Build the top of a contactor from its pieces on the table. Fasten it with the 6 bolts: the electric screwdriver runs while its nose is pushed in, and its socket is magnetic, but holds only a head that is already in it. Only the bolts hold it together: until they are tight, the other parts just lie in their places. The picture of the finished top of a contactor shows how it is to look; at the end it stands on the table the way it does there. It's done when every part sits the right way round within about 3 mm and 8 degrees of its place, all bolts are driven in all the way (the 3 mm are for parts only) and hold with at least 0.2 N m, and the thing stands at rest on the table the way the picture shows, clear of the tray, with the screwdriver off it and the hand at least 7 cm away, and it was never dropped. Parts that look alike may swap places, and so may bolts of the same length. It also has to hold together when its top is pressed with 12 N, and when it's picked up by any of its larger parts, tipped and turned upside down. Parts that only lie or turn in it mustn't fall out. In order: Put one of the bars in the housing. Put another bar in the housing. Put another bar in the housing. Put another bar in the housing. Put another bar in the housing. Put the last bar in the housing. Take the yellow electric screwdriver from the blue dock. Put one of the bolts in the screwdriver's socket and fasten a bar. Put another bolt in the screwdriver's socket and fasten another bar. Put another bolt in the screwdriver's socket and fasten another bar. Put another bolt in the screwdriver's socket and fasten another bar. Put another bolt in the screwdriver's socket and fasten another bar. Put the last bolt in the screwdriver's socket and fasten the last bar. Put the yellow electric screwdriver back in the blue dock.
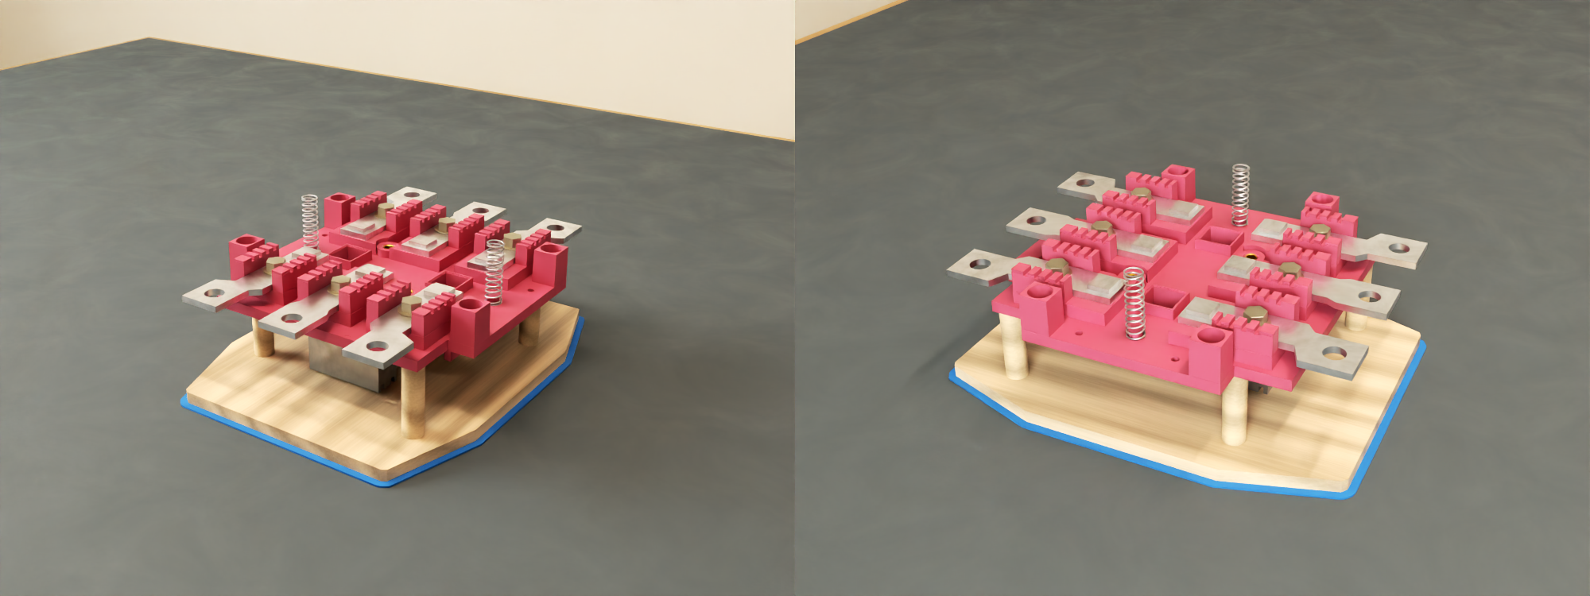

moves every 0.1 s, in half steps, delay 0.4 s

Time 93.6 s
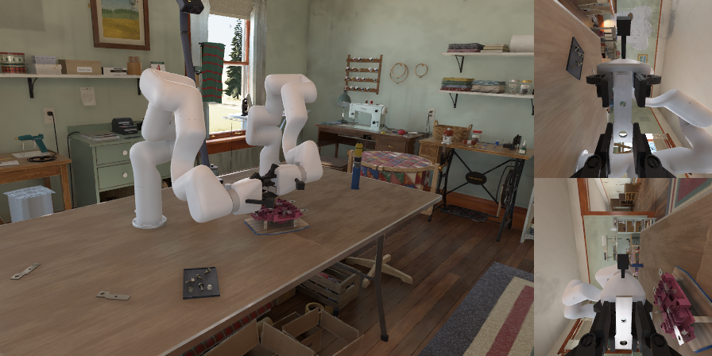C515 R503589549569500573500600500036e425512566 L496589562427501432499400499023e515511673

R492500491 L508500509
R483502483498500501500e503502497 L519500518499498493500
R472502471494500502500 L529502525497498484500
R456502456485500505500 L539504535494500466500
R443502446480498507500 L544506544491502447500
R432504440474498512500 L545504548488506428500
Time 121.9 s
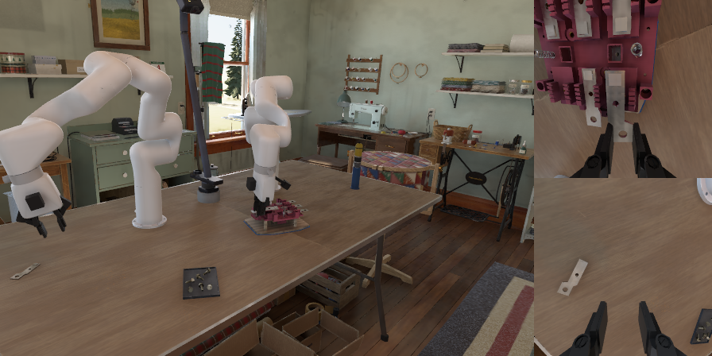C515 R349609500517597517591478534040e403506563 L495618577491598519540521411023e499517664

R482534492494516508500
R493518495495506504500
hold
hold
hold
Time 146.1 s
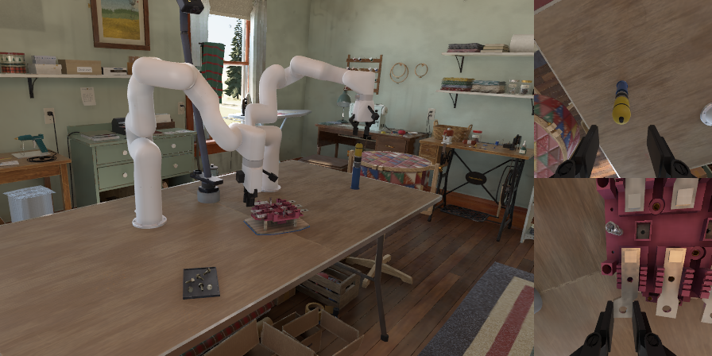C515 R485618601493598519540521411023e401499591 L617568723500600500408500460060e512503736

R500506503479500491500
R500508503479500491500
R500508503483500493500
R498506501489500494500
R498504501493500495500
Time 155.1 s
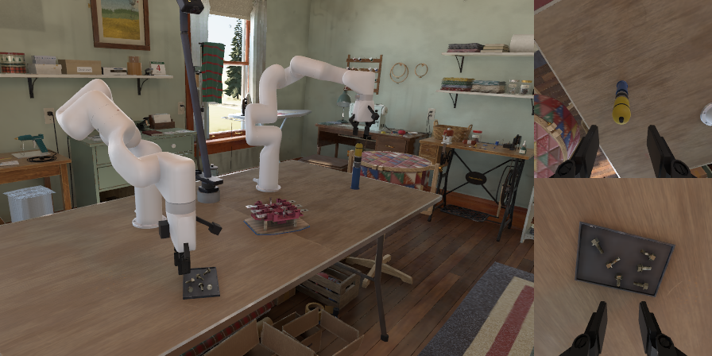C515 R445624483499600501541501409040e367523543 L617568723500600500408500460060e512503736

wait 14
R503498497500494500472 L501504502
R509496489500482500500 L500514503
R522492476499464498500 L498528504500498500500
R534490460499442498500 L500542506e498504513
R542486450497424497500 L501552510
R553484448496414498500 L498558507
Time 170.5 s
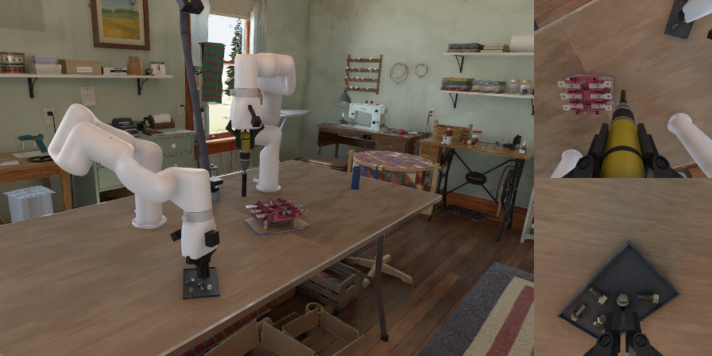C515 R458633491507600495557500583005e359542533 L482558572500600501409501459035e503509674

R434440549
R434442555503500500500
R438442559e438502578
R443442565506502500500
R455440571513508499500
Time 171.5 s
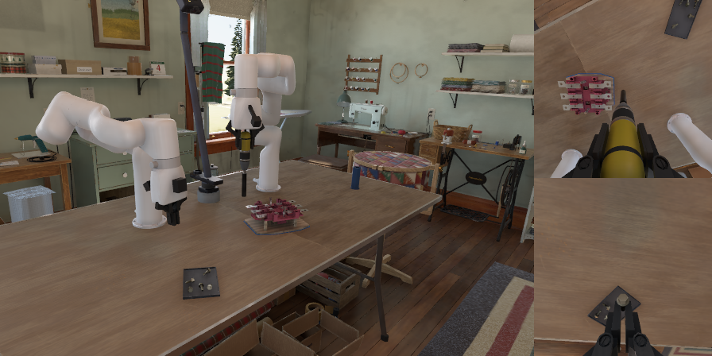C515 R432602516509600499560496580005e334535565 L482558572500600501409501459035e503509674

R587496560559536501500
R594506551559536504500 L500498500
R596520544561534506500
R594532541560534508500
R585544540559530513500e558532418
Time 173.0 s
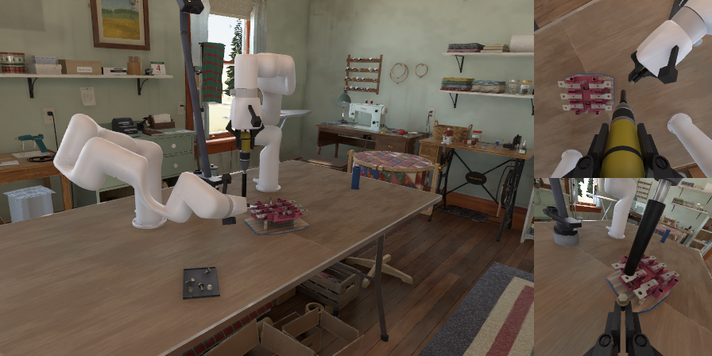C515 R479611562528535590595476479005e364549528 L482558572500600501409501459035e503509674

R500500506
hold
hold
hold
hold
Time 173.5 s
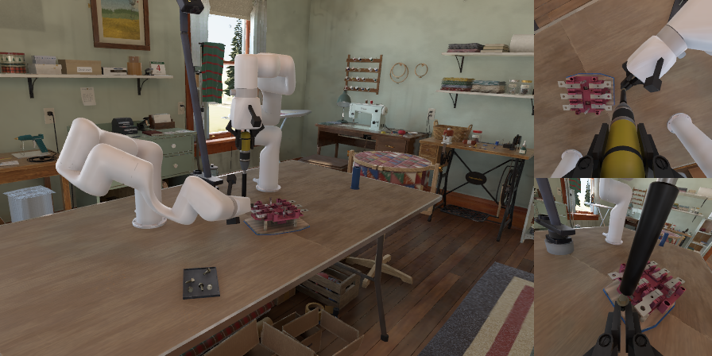C515 R481612569529531591595479477005e366551526 L482558572500600501409501459035e503509674

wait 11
L502500499
L503506497
L503512497
R500498500 L502516499
L500512500
L500508500
L498508501
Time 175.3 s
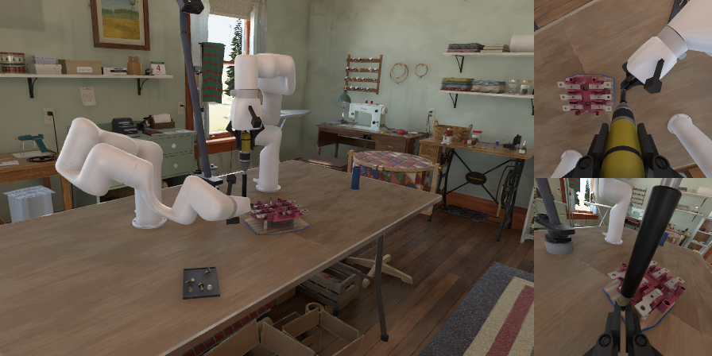C515 R481612569529531590595479477005e366551526 L482559571500600501409501459035e503509674

L496506501
L491504502
L489504502
L489504502500528500500
L493504501500570503500e497498503
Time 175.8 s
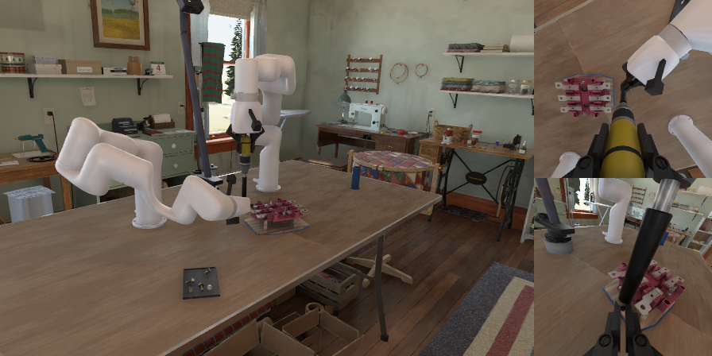C515 R481612569529532590595479477005e366551526 L482561571500600501409500459035e503509674

L496504501501598504500
L497504500501610504500
L496504501500614503500
L498504501500616503500
L498502501500556503500
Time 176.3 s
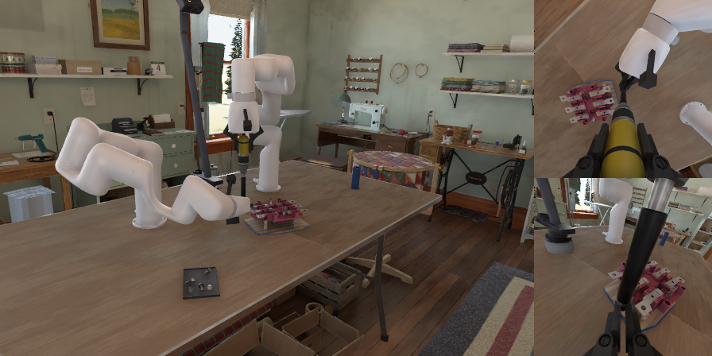C515 R481612569529532590595479477005e366551526 L481561572502600501400502490035e502509674

L497502500501464502500
L497502500501406502500
L497502500501388502500
L500502500500388503500
L498502501500394503500
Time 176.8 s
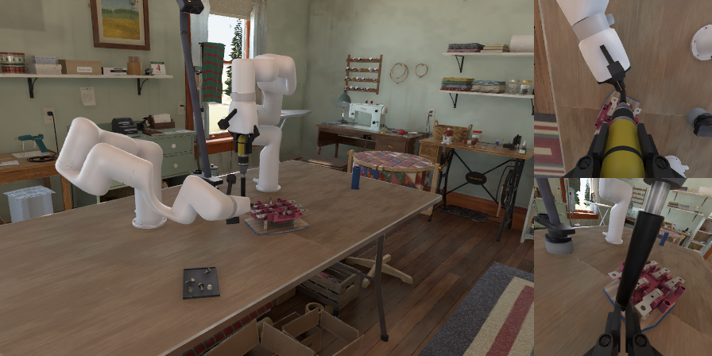C515 R481612569529532590595479477005e366551526 L480561572502600500420501560035e504509675

R500498497502500506500 L498502501500408503500
R500498500503500513500 L497502500501426502500
R498498501506500519500 L500502500503478503500
R497498500508500522500 L502502499501544504500
R497498500507500520500 L503502500501552504500
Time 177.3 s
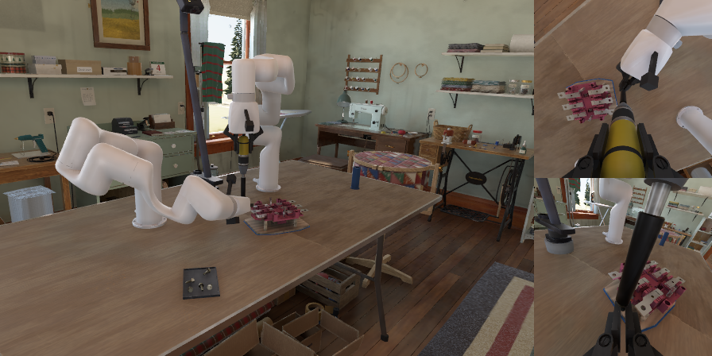C515 R481612569529532590595479477005e366551526 L480562572501600501406502466035e502509675

R498498501504500517500 L503502500501508502500
R498498501503500513500 L503500500501480502500
hold
hold
hold
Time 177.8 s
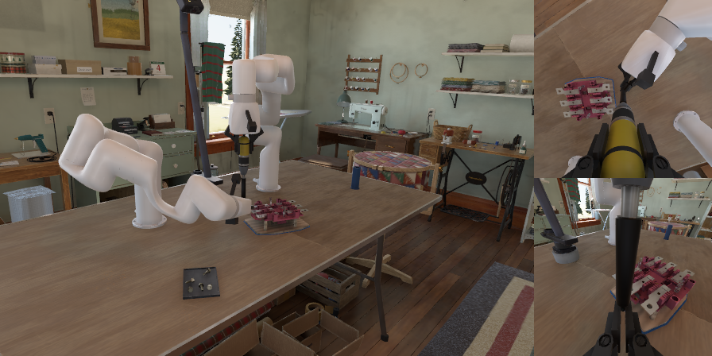C515 R481612569523532592597496477005e369548526 L481562572501600501405502468035e502509675

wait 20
R500500500500500500514
hold
hold
hold
hold
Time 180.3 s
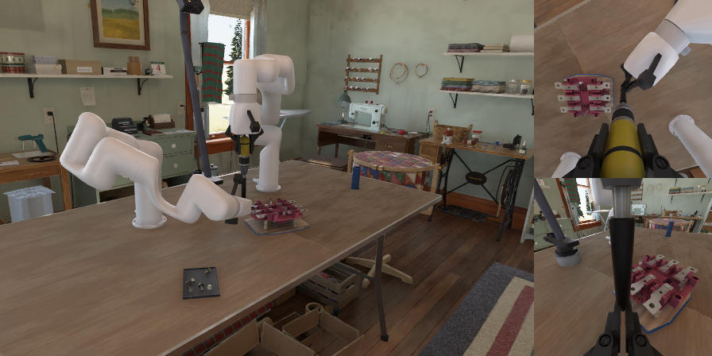C515 R481612569522532592597501477005e371547526 L481562571501600502408501460035e502509674

hold
R500500497
R499498493e501494502
R497496484
R491492471497500503500
R486488454490502506500 L503498500
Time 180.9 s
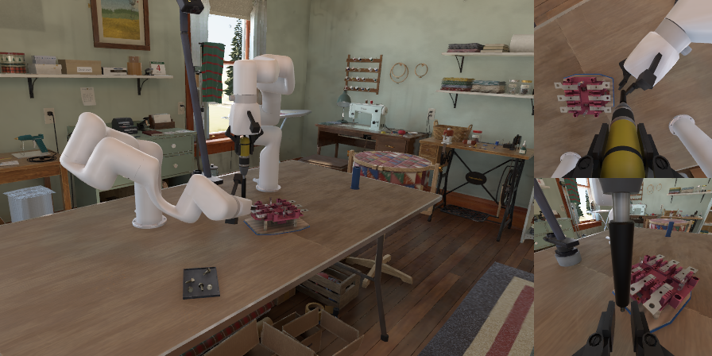C515 R481612569522532592597501477020e371547526 L481563572501600502408501460035e502509674

R483484435481502511500 L511500504
R479486421470504518492 L526502512
R472490407459506523500e508422543 L544504520498498501500
R468494406453506525500 L559506528
R469498403451508526500 L573512535
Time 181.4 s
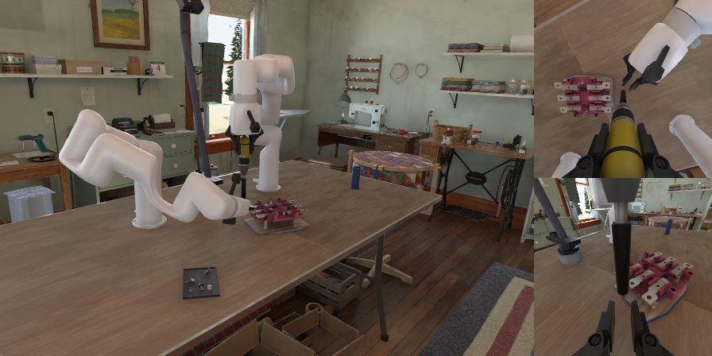C515 R479610563522535591597502476020e370544528 L481562572501600502408501460035e502509674

R466506400450510528500 L574518536
R466510397449512526500e529436554 L566524533
R463518397447514525500 L548526525
R464524404447514522500 L526520515
R464530407446514520500 L514512507
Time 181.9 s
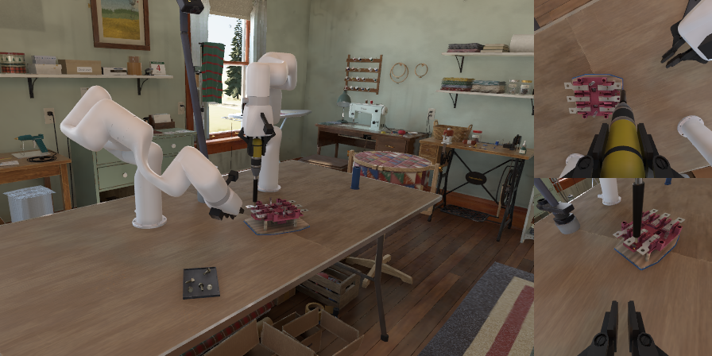C515 R472609540516569571594511468012e372526538 L493565577500600501409500459035e505505683

R466540413448514519500 L507504502
R471550424451514516500
R477558440455514512500
R485554458464510510500
R493544477476506505500 L500498500
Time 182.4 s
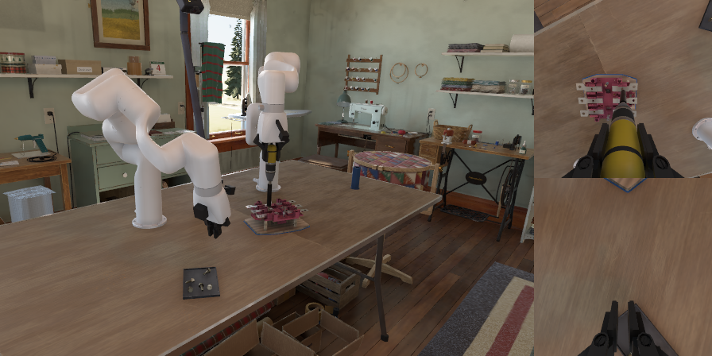C515 R462614513505595530586511450012e379513551 L505571583500600501409500459035e506502689

R498530489486502502500
R497516497e511498501
R498506501497500500500
hold
hold
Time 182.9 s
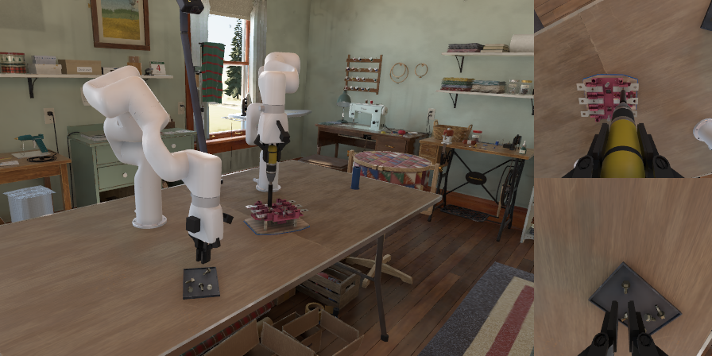C515 R457626498495600496580502440012e387510553 L505571583500600501409501459035e506502689

hold
hold
hold
hold
hold
hold
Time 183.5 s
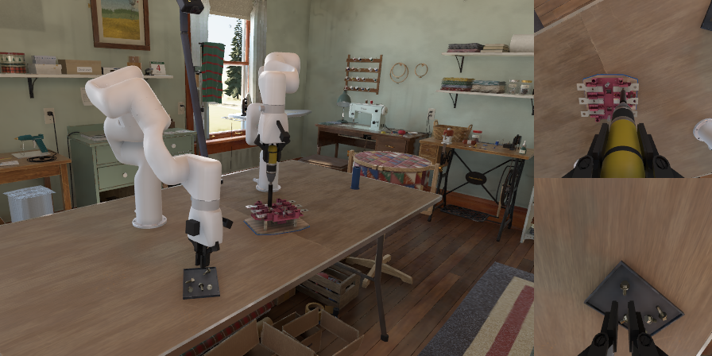C515 R457628498495600493579500439012e388510554 L505571583500600501409501459035e506502689

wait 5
L500500500
L502502499
L502506499
L502510499
L500514500
L500514500
L500510500
L500504500
L498502501
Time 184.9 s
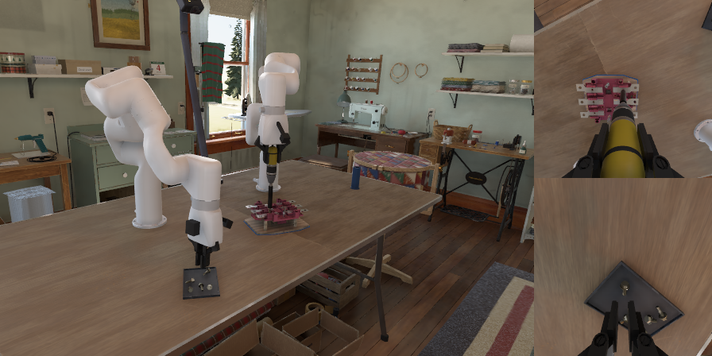C515 R457628498495600493579500439012e388510554 L505572583500600501409501459035e507503689

L497502503
L497502505
L497500505
L497500505
L498502504
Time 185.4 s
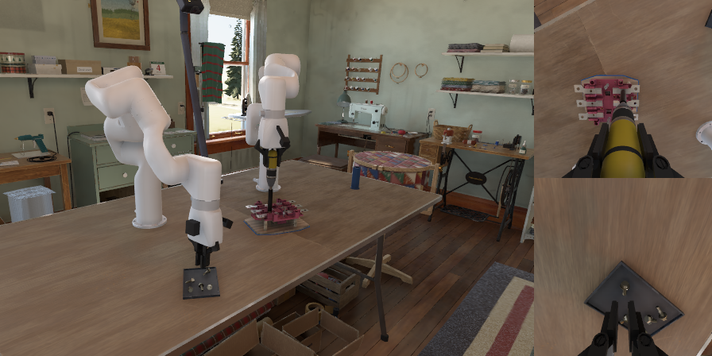C515 R457628498495600493579500439012e388510554 L505575583500600501409501459035e507503688

L498504501
L502504499
L502504496
L503502495
L503502495503500500500
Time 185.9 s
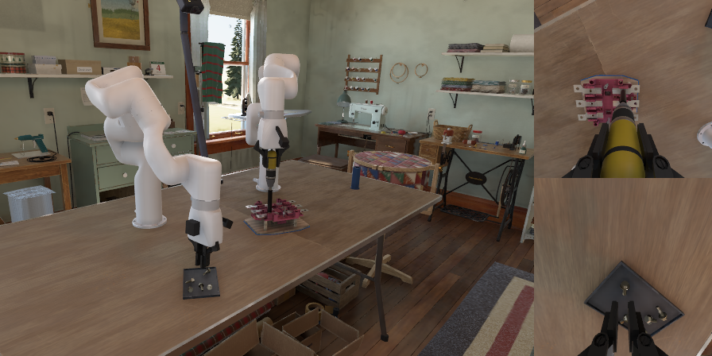C515 R457628498495600493579500439012e388510554 L505576584501600500409501459035e506502690

hold
hold
L500502503
L498500504
L498500504
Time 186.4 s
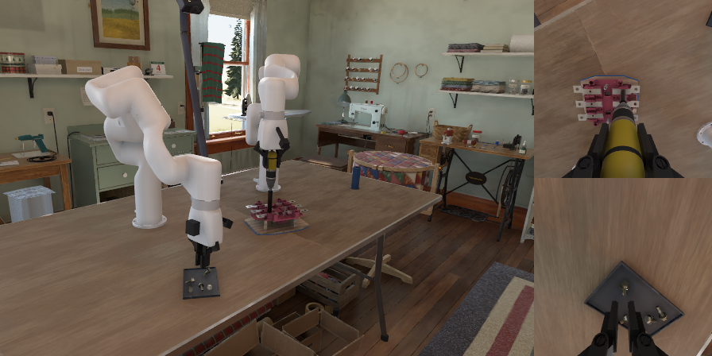C515 R457628498495600493579500439012e388510554 L505576582500600502409501459035e507503688

hold
hold
hold
hold
hold
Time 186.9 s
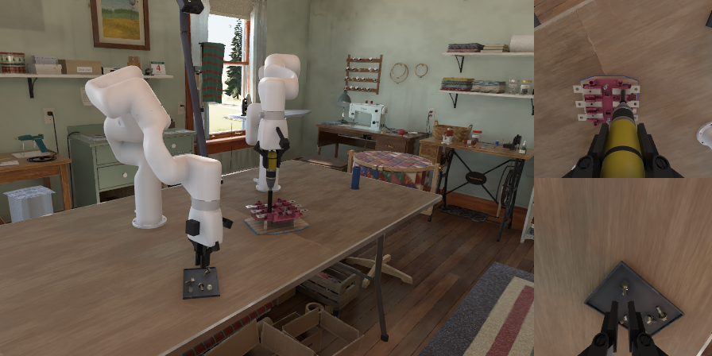C515 R457628498495600493579500439012e388510554 L505576583500600501409501459035e506503689

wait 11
L501498502
hold
hold
hold
L498498501
L496500501
hold
L498500501
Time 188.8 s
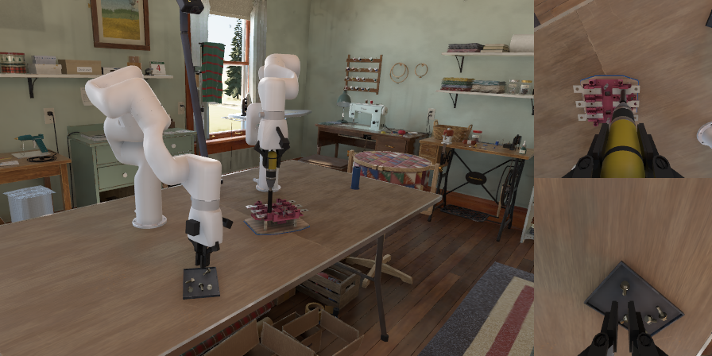C515 R457628498495600493579500439012e388510554 L505576583500600501409500459035e506502689

L503502503
L505502503
hold
L504502502
L502502499
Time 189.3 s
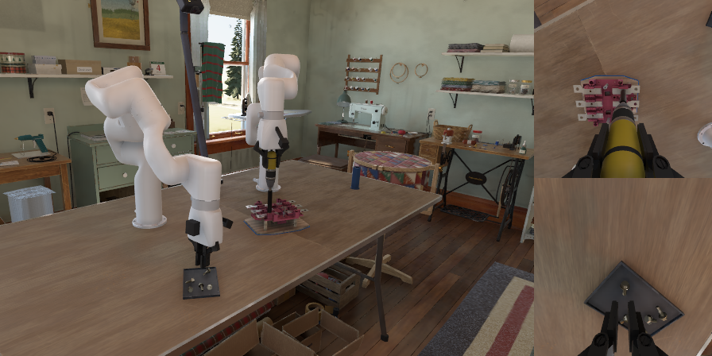C515 R457628498495600493579500439012e388510554 L505576583501600501409501459035e506502689

L499502498
L496500498
L494500500
L497500500
L501500502
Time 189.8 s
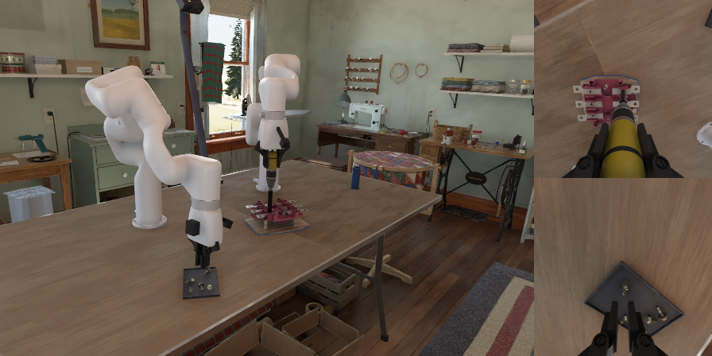C515 R457628498495600493579500439012e388510554 L505576583500600501409500459035e507502689

L503500503
hold
hold
hold
hold
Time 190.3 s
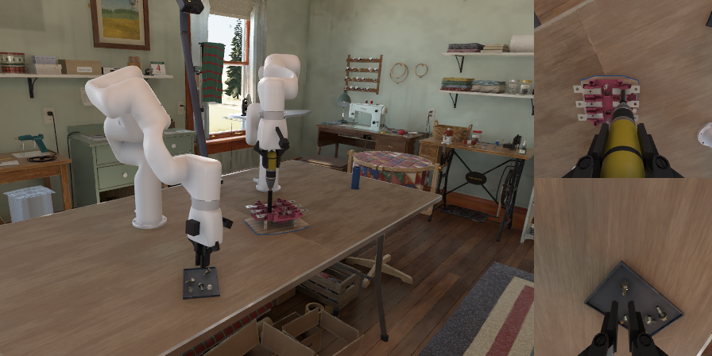C515 R457628498495600493579500439012e388510554 L505576583500600501409501459035e506503689

hold
L498504501
L498510501
L498514501
L501514502
L501514502
L501514502
L500514503
L500514503
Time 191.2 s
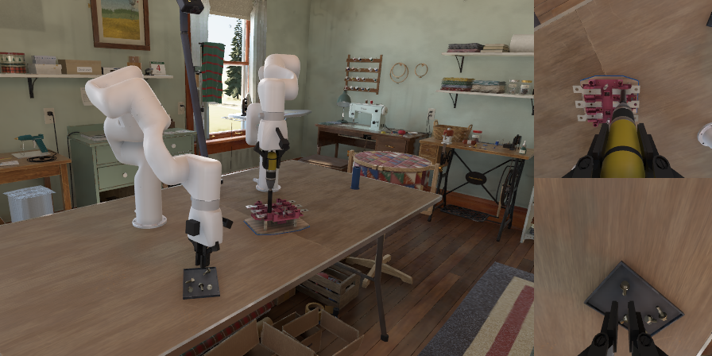C515 R457628498495600493579500439012e388510554 L505577583500600501409501459035e506502689

hold
L500514503
L500514503
hold
L500514503
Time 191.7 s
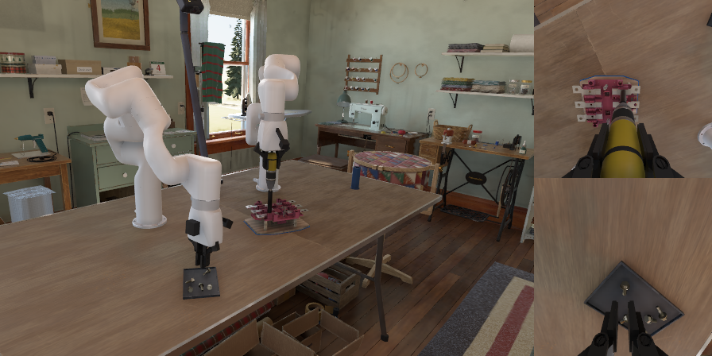C515 R457628498495600493579500439012e388510554 L505578583500600501409501459035e507503689

hold
L500514503
L500514503
L500514503
L500514503
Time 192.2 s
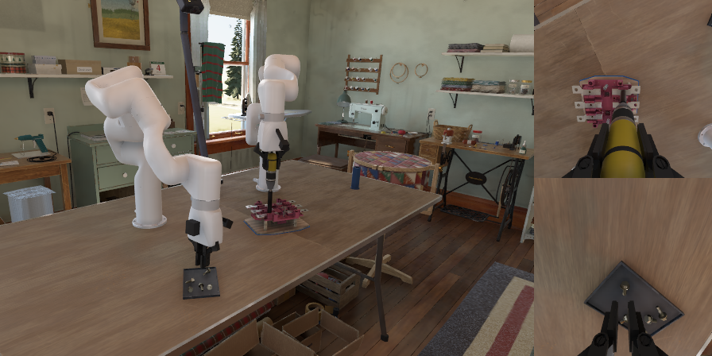C515 R457628498495600493579500439012e388510554 L505578583500600501409501459035e506503689

L500514503
L500514503
L500514503
L500514503
L500514503
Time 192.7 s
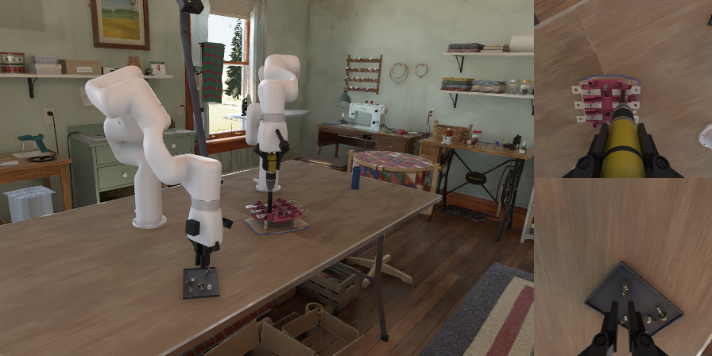C515 R457628498495600493579500439012e388510554 L505578583500600501409501459035e506503689

L500514503
hold
hold
hold
hold
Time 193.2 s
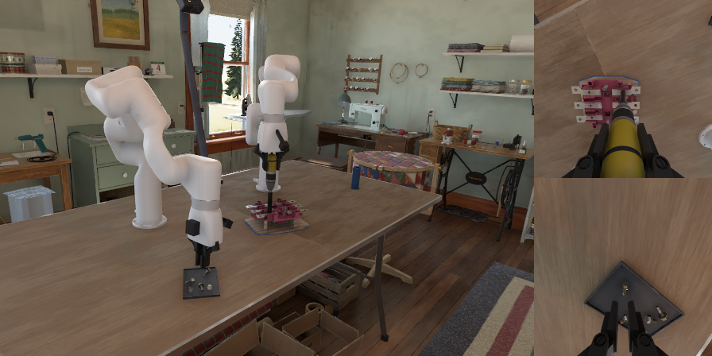C515 R457628498495600493579500439012e388510554 L505579583500600501409501459035e507503688

hold
hold
hold
hold
hold
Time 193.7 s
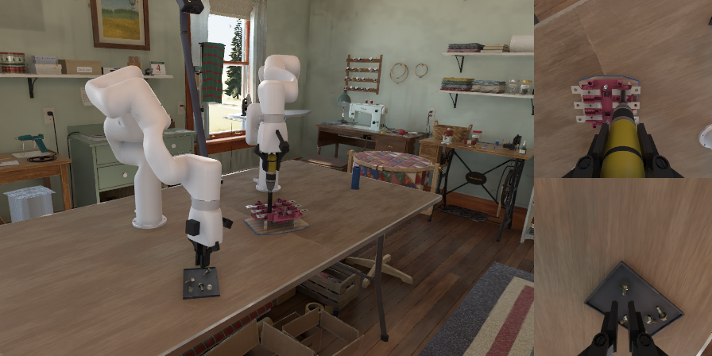C515 R457628498495600493579500439012e388510554 L505579583500600501409501459035e507503689

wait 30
R502502499
R502504499 L500508503
R502510499 L500500503
R500514497500502500500 L500494503
R499518498 L497486500
R500518497500502500500 L493476498
R501518502 L481458490
R500516500 L463442482
R500514500 L445444473
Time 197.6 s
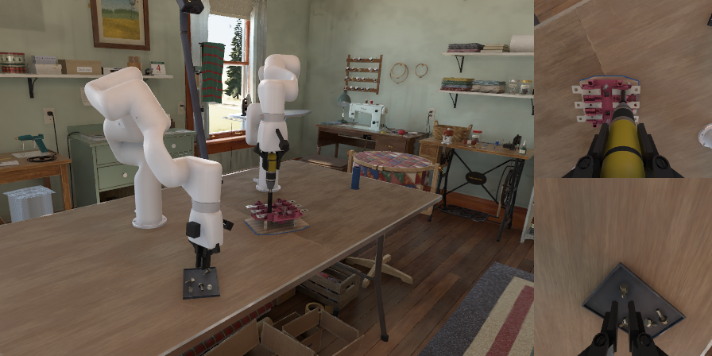C515 R457630498495600494579500439012e388511552 L505578583500600501409501459035e506502689

R501514502 L434446467
R501510502 L427452465
R501506502 L430456465
R500502500 L445468473
L463478482
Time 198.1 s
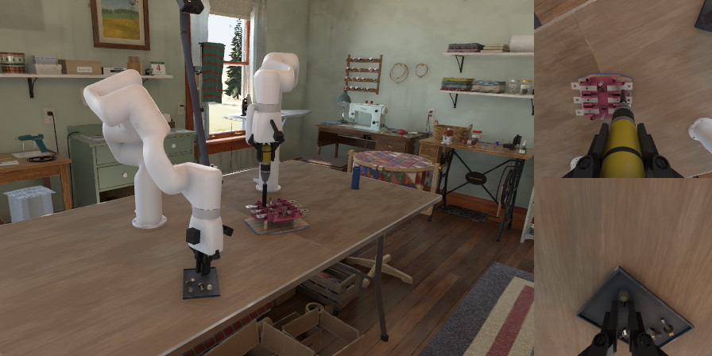C515 R457634498495600494579500438012e388513549 L498569580500600502409501459035e506504685

L484486490
L493492495
hold
R500502500500500500494
R500502500500500500494
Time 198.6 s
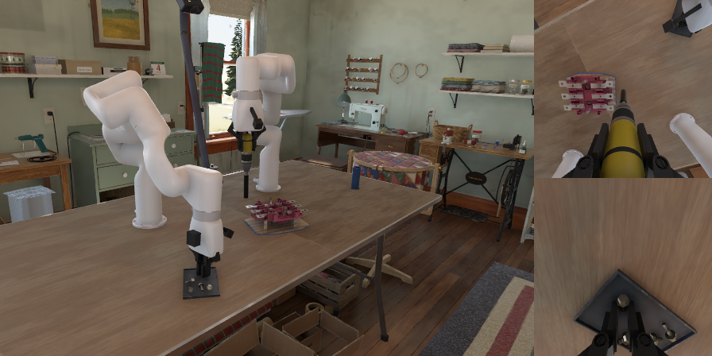C515 R457636498495600494579500438012e389514548 L483559573501600502409501459035e503509675

R500502500500500500494
R500502500500500500493
hold
hold
hold
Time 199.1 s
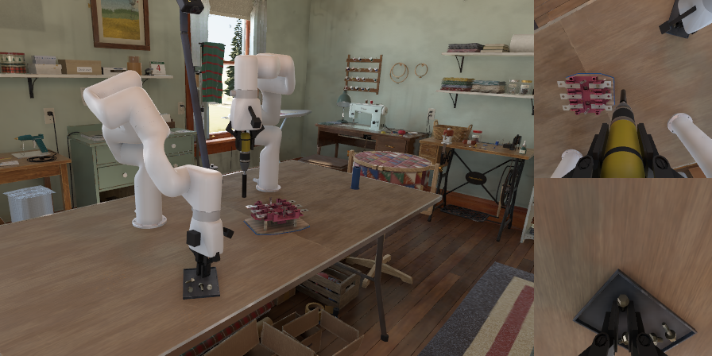C515 R457636498495600494579500438007e389514548 L482559572500600502409501459035e502509674

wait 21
R500500500
R500494500
R497486500
R493474501502500499500
R485464507507500496500
R471454515515498490500e469474543
